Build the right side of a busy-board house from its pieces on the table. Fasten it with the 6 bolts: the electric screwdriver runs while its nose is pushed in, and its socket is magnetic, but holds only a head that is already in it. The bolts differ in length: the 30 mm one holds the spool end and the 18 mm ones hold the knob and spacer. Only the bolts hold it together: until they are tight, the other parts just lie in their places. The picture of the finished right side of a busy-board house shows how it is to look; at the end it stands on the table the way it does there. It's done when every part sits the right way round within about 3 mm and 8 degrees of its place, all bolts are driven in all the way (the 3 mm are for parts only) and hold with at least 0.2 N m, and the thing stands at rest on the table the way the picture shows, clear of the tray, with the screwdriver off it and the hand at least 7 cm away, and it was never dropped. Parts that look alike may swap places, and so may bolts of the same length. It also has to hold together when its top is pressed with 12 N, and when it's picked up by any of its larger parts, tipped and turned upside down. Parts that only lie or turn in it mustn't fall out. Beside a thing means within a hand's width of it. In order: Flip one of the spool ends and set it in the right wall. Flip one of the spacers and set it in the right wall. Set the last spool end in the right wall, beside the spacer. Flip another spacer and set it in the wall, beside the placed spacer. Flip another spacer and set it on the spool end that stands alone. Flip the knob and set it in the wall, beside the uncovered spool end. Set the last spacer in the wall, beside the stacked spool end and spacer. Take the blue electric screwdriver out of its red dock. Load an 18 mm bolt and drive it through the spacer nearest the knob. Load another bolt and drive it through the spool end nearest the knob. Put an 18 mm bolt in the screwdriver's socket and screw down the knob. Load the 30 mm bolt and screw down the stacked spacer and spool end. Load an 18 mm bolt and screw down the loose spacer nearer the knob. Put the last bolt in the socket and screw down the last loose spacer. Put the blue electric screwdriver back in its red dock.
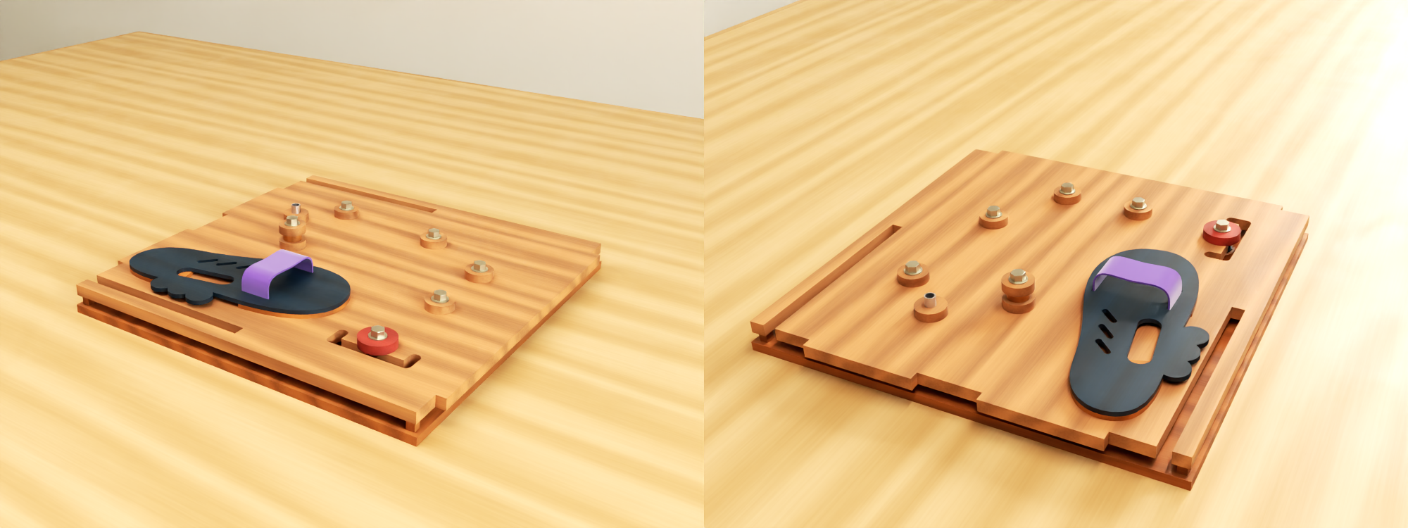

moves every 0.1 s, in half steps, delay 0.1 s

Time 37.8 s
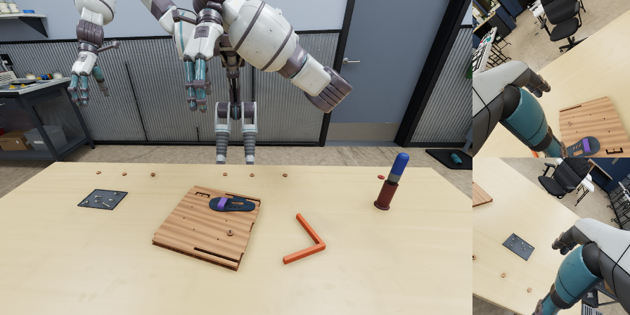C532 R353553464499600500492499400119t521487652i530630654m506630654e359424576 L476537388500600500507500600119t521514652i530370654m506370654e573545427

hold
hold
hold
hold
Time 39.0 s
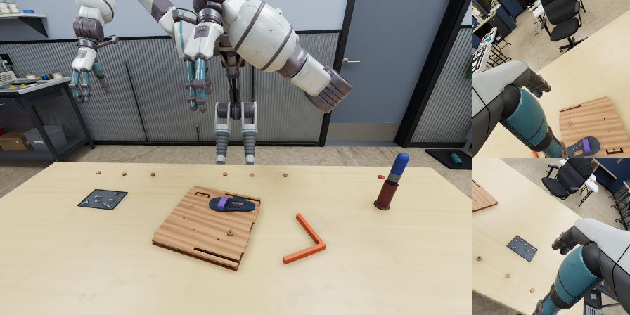C532 R353551464500600500493500400119t521486652i530630654m506630654e358426579 L476537388500600500507500600119t521514652i530370654m506370654e573545427

R491502493498498498500
R491502491
R489504489500498498500
R491504487500498498500e467546516
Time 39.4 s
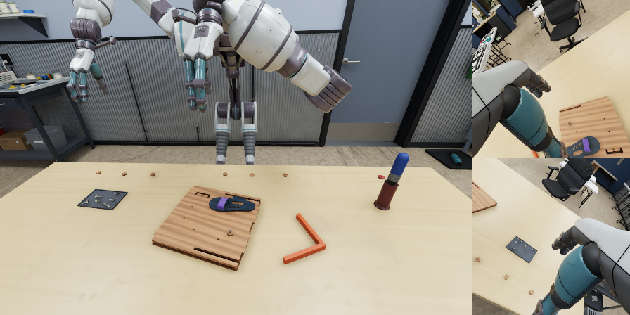C532 R351552462501600499494499400119t521486652i530630654m506630654e352433582 L475536388500600500507500600119t521514652i530370654m506370654e573545427

R491504483498496496500
R489504481498496496500e461560517
R491506481500494496500e459562511
R492506476500494496500e456568507
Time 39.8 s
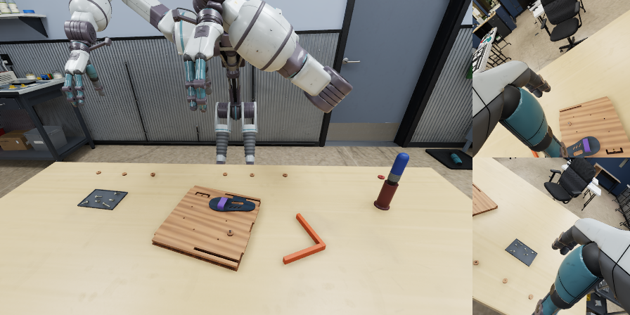C532 R350553458504600499497499400119t521486652i530630654m506630654e343447586 L476537388500600500507500600119t521514652i530370654m506370654e573545427

R496504470498492498500e456574503
R498504466498490498500e456580497
R499504464500490496500e455582491
R503502462500490496500e457584483
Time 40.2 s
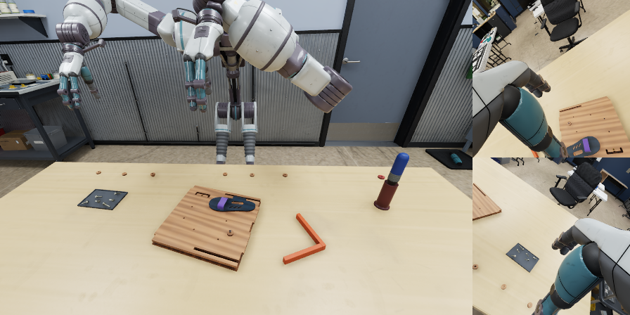C532 R349554451507600498504498400119t521486652i530630654m506630654e333464585 L476537388500600500507500600119t521514652i530370654m506370654e573545427

R509500457498488496500e458584477
R511498453498486496500e462584467
R514496451500484498500e463582459
R520492448500482498500e466580450
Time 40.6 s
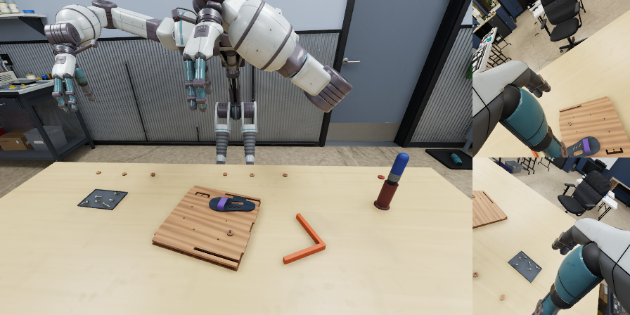C532 R352554441510600498515497401119t521486652i530630654m506630654e325482578 L476537388500600500507500600119t521514652i530370654m506370654e573545427

R522486446500482500500e470574446
R526484448500482500500e473570438
R530478448498482500500e479564435
R530476448498480502500
